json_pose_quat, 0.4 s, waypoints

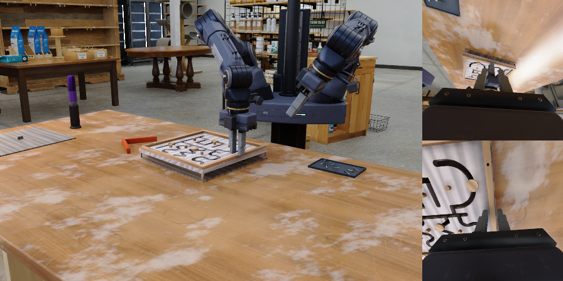R 611 -112 60, 0 0 -100, 50 86 0, 21. L 655 52 200, -14 -53 -84, 97 -25 0, 26. Base. Camera 1791 104 431, -93 -23 -27, -24 97 0
{"right": {"position": [0.611, -0.112, 0.060], "rotation": [0.001, -0.260, -0.965, 0.002], "gripper": 0.021}, "left": {"position": [0.655, 0.052, 0.200], "rotation": [0.174, 0.759, 0.586, -0.224], "gripper": 0.026}, "base": [0.000, 0.000, 0.000]}

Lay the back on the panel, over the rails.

{"right": {"position": [0.604, -0.116, 0.090], "rotation": [0.002, -0.335, -0.942, 0.002]}}
